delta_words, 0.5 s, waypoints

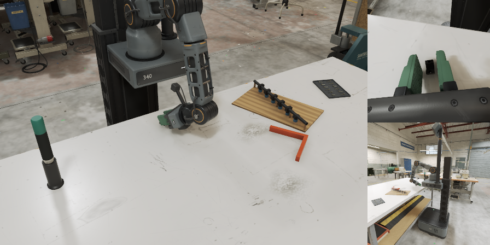R -72 702 1055, -72 47 52, 58 0 81, 25. Base. Camera 732, 0 57 82, 100 1 0

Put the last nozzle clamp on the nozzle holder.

R left 1 down 8 near 1 tipaway 0 B500500500
